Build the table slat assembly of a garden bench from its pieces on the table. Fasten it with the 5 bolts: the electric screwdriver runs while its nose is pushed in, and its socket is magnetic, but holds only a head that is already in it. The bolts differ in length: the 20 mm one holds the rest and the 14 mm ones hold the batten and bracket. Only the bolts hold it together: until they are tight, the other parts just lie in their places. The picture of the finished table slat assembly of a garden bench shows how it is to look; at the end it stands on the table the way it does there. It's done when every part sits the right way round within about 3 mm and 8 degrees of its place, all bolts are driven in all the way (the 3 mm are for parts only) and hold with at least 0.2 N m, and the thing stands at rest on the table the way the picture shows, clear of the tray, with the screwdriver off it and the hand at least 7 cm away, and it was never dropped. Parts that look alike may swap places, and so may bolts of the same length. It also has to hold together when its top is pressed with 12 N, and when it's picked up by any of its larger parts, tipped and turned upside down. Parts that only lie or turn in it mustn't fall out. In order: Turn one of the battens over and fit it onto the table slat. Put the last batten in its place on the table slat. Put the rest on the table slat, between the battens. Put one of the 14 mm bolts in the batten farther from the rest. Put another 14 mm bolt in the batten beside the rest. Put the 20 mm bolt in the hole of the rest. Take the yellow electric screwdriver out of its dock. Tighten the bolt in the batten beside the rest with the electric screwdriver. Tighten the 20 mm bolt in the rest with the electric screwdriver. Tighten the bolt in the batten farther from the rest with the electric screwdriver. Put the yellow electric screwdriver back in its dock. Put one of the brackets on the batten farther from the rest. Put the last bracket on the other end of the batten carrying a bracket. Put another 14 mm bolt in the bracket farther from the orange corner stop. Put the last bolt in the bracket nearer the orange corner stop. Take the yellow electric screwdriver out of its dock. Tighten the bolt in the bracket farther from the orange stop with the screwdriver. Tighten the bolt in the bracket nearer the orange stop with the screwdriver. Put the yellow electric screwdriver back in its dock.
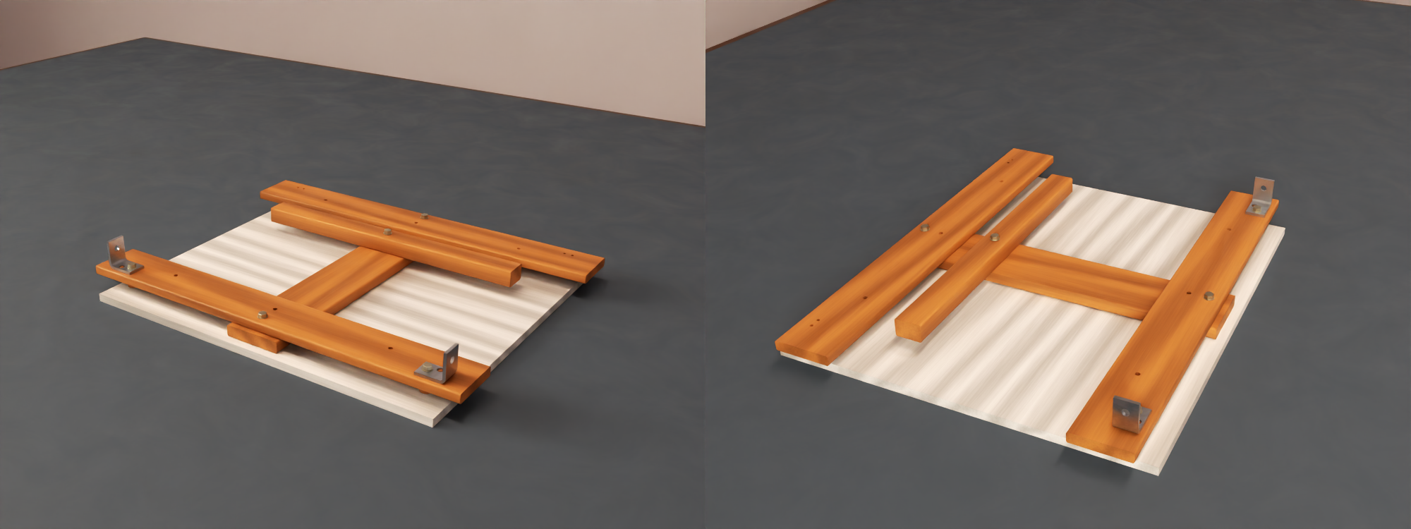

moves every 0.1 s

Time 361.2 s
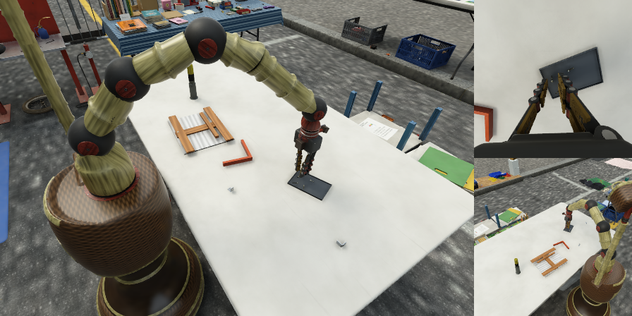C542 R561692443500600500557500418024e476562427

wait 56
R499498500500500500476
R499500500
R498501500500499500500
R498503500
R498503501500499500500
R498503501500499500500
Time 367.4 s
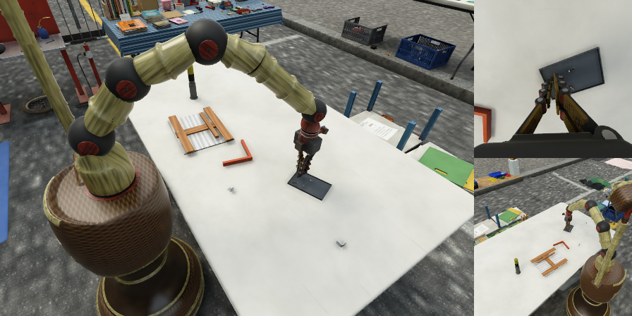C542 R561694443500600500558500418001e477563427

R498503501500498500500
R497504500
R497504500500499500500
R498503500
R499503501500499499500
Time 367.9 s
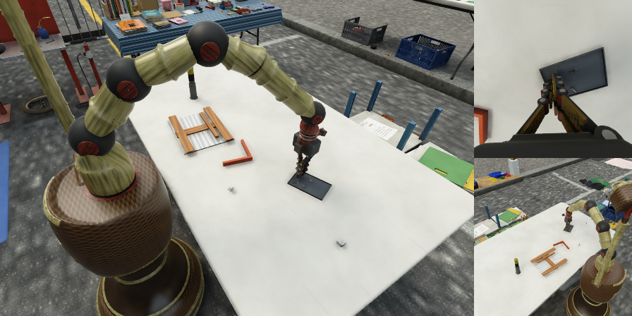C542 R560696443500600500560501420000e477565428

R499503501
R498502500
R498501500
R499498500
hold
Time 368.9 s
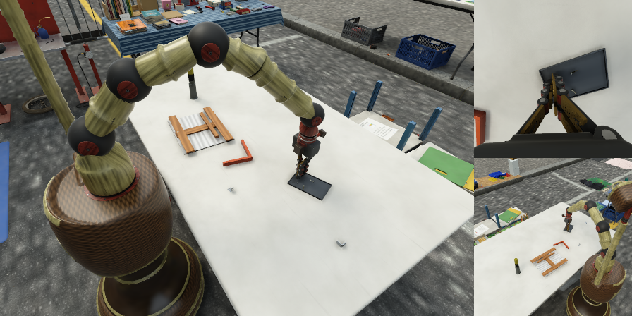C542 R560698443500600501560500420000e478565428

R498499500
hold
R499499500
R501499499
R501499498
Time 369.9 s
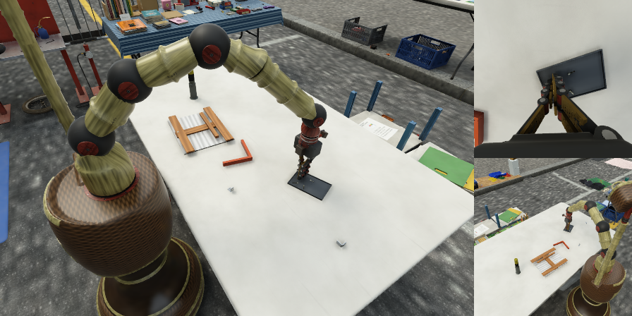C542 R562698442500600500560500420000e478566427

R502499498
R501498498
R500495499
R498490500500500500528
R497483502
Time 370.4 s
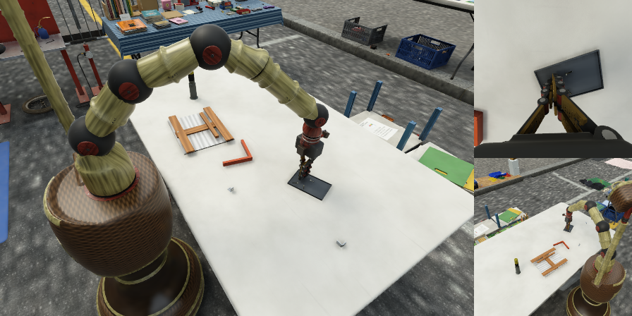C542 R563696441500600501560501420000e478566427

R495479504
R496485503
hold
hold
hold
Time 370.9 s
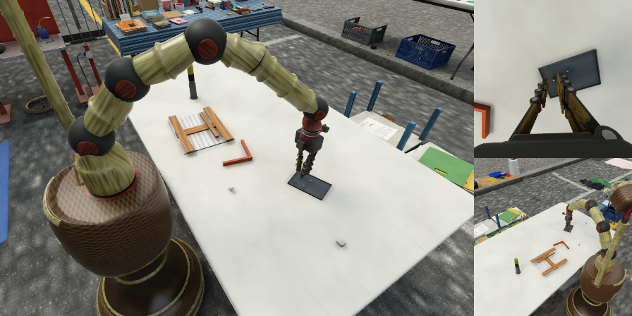C542 R562691442500600501560501420025e476563427

hold
hold
hold
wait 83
R499498500500500500483
R499499500
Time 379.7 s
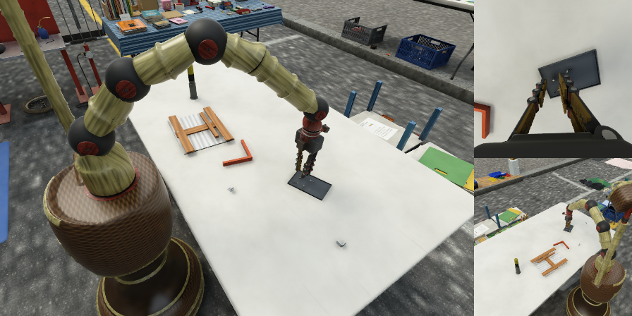C542 R562691442500600501560501420028e476563427

R499500500
R498502500500499499500
R498503500
R499504500500499500500
R499504501500499500500
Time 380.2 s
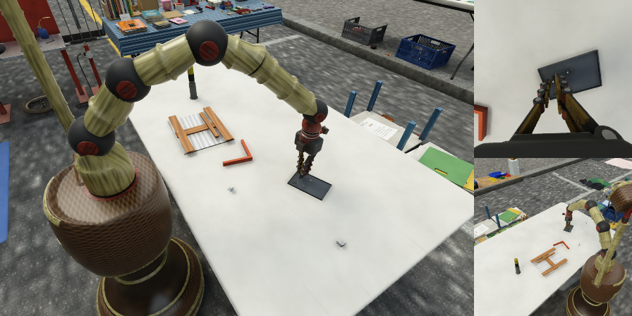C542 R562694442500600501561501421011e477564427

R499504500500499500500
R498504500500499500500
R499504500500499500500
R499504500500499500500
R499504500500499500500
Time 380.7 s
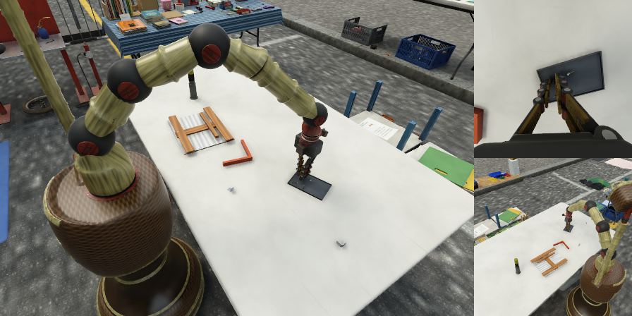C542 R562697442500600501563501422011e478566427

R499503500500499499500
R499503500500499499500
R499502500
R499502500
R499502500
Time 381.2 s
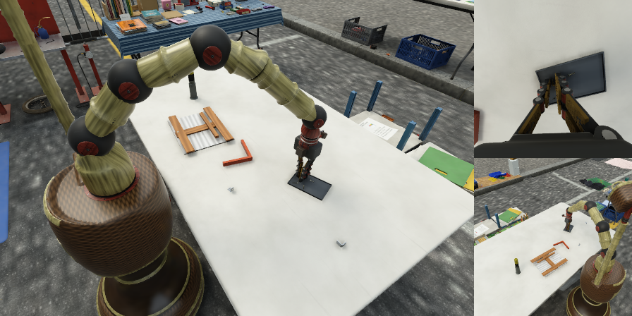C542 R562699442500600501564500423011e479567427

R499498500
hold
hold
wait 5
R498498501500500500496
hold
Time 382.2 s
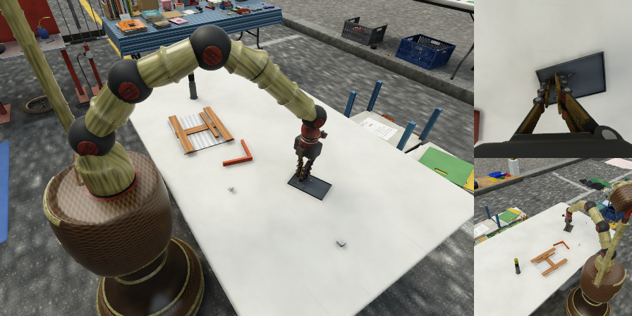C542 R562699442500600501564501423011e479567427

hold
R499498500500500500504
R499496500
R499498500
hold
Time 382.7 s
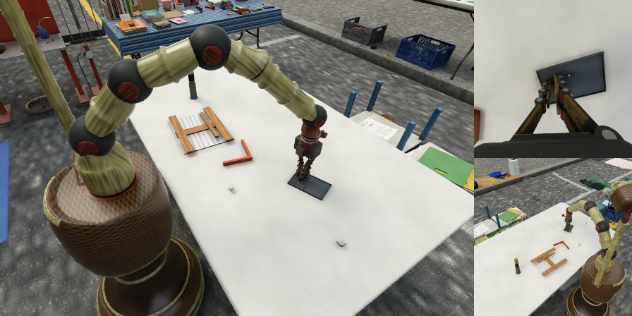C542 R562699442500600501564501423007e479567427

hold
hold
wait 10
R498495501500499500500
R496491503500498500500
R488487509500492499500
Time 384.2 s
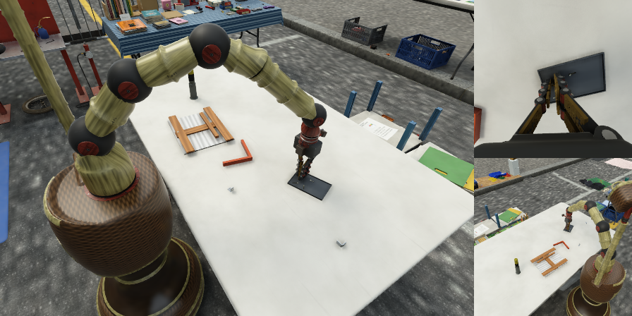C542 R561697443500600501566501425007e478566427

R479486517500485500500
R469488526500478500500
R463491533500473500500
R460494534500471500500
R460493534500470501500
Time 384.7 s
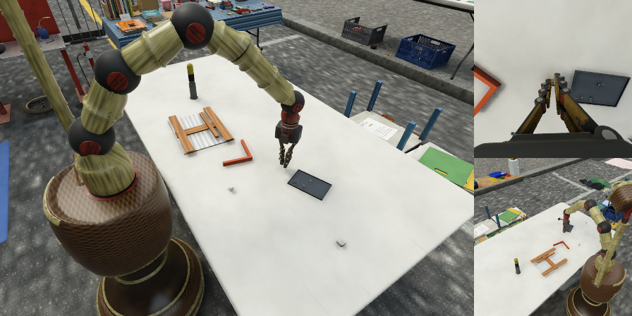C542 R544692457501600500592499460007e468556434

R460493533500470501500
R460493533500471501500
R460492532500471501500
R460493532500470501500
R461492532501470501500
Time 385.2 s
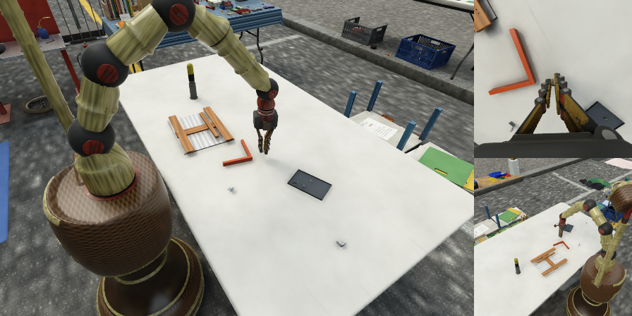C542 R523690475500600500599500514007e456548442

R461493531501471501500
R463495529500473501500
R467499526500476501500
R478504519501483501500
R488508510501490501500
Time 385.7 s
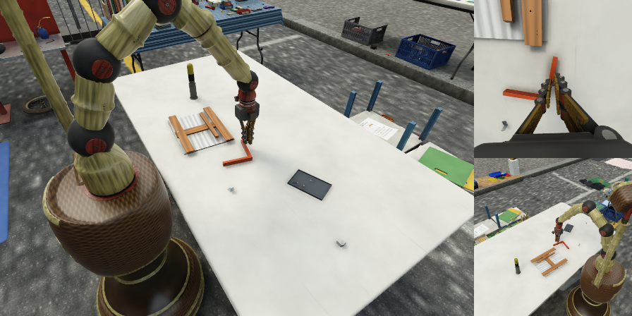C542 R508690488500600500585500552007e447544449

R495508503
R498505500
hold
hold
hold
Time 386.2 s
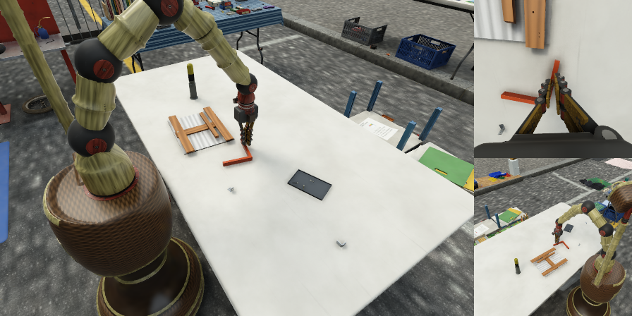C542 R507692488499600500584501554007e447546450

hold
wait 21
R500500498
R500501498
R500502498
R500503498
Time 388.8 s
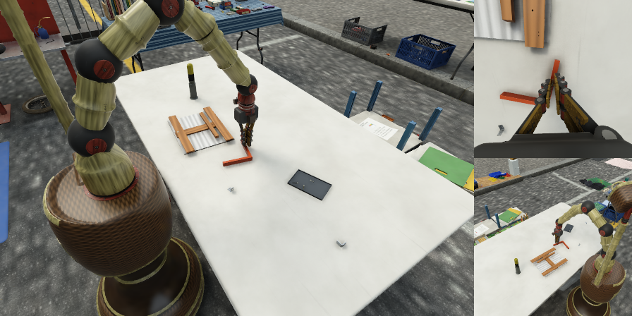C542 R507693488499600500584501554007e448546450

R500503498
R500502499
R499501499
R499502499
R500498499
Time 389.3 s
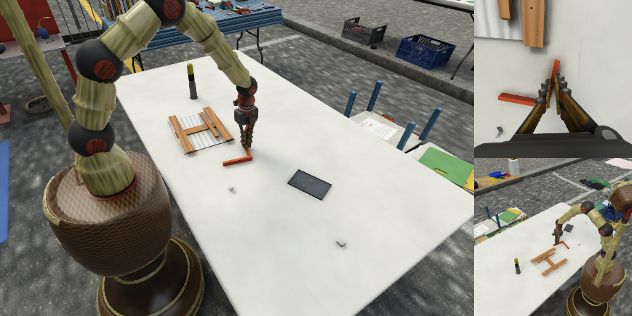C542 R507695488499600500584501554007e449547450

R499498499
hold
hold
R500498499
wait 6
R500499499500500500515
R500499499500500500506
R499498499
hold
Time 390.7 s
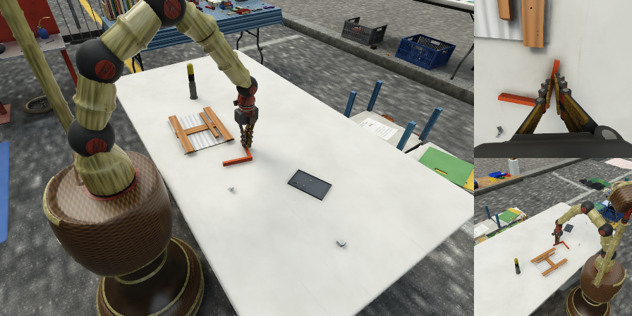C542 R507695488499600500584501554007e449547450

hold
hold
hold
R500498498502500501500
R500497498505500502500
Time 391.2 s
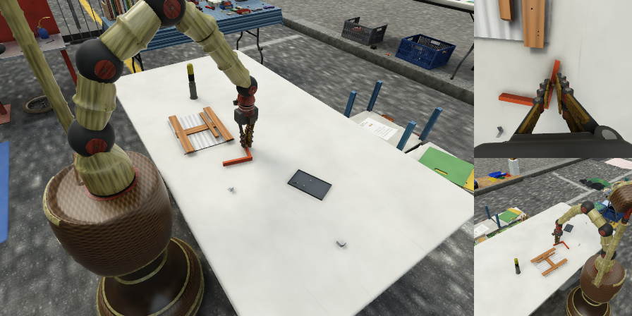C542 R507694488499600501584501554013e449547450

R501497497509500505500
R501496496513500508500
R502497496517500511500
R502497496521500513500
R502498496523500514500
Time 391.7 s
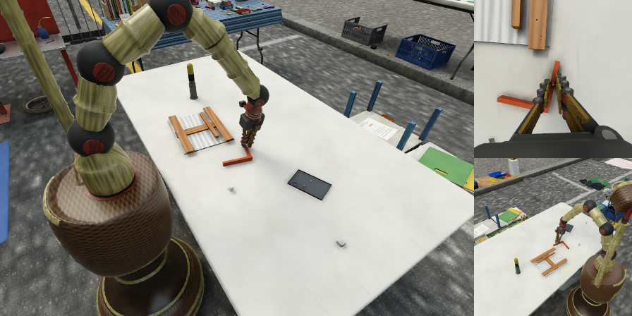C542 R508694487483595525584501554013e455549441

R502498496523500514500
R501499496523500514500
R501500497524501514500
R501500497524501514500
R501500496523500515500
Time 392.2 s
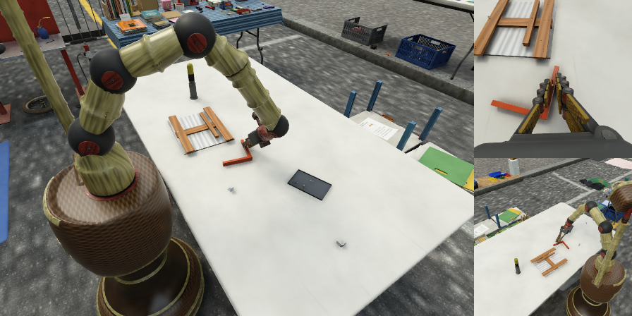C542 R509694485462571559584500554013e471563430

R501500496523500515500
R500501497523500514500
R499502497522500513500
R499502498519500512500
R499501499513501508500
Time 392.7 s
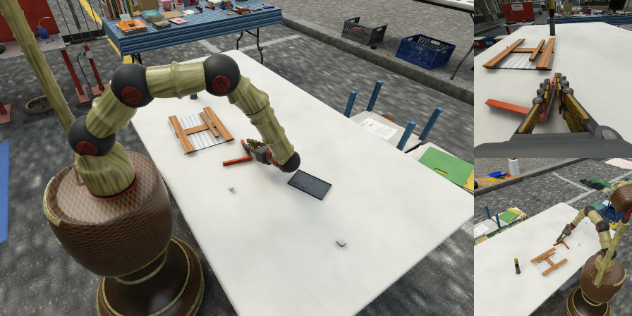C542 R510696484449534579584501554013e485585422

R499499499508501504500
R498498500504500502500
hold
hold
hold
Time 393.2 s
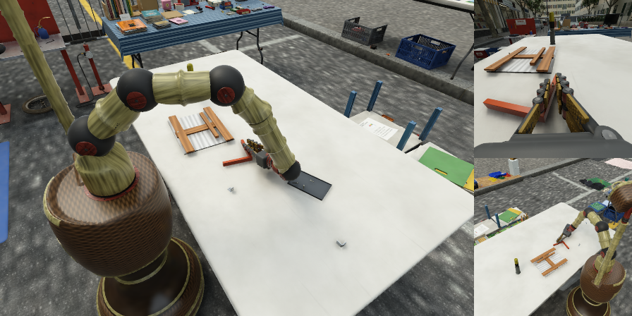C542 R510696483448525581584500554013e487590421

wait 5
R498499500
R498499501
R498500501
R498501501
R499501500
R499501500
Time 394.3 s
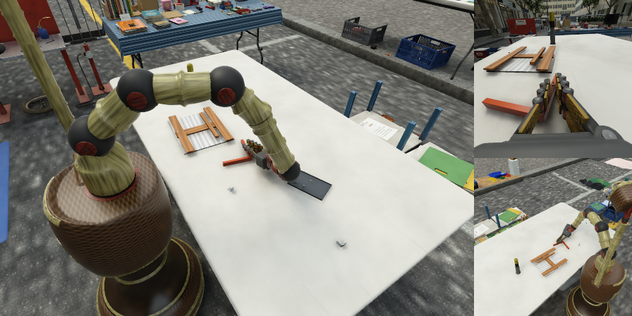C542 R510697484448525581584500554013e488591421

R499498500
hold
hold
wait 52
R499499500500500500487
hold
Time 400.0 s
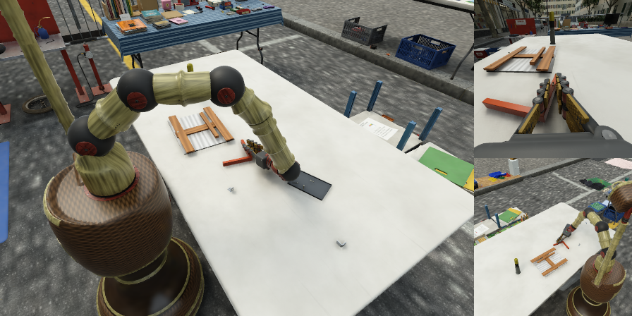C542 R510697484448525581584500554013e488591421

hold
hold
hold
hold
hold
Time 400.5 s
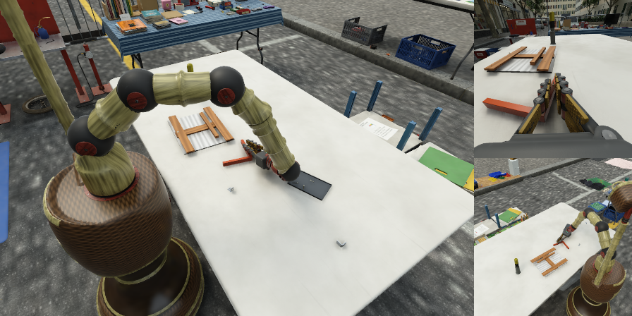C542 R510697484448525581584500554008e488591421

hold
R498498500
R498495500
R497490503498500499500
R493483508494500496500
